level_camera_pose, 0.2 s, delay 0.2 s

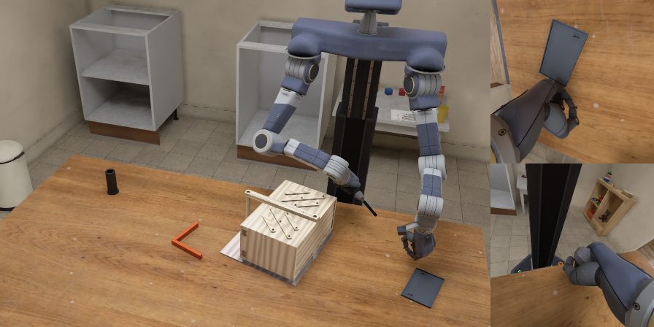R 377 1135 1611, -14 96 26, 81 -4 59, 0, tips 35 64 103, 20 39 67, 5 37 67, -10 33 63, -22 31 61. L 560 1166 1332, -25 69 68, -45 -71 55, 0, tips 18 -39 106, 19 -51 108, 6 -45 64, -10 -42 57, -21 -41 52. Base. Camera 1230, 1 53 85, 100 -2 0
R594784653486596526581496559000t500500500i500500500m500500500r500500500l500500500 L640791583475569568455429555000t500500500i500500500m500500500r500500500l500500500 B500500500

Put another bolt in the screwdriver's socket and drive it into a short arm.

R596774648486596525581496559000t499500500i501507493m500507493r499510490l500508487 L637788586478558578500420560000t500497498i501504498
